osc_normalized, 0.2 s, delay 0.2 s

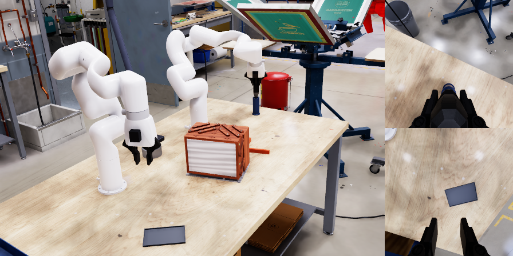R 399 -450 290, 0 0 -100, 91 41 0, 34. L 198 728 210, -23 45 -86, 90 44 0, 32. Camera 1299 -1315 907, -57 73 -39, 80 59 -7

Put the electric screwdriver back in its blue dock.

[0.000, 0.002, -0.001, 0.000, 0.000, 0.000, 0.23, -0.002, 0.002, -0.020, 0.000, 0.000, 0.000, 1.00]
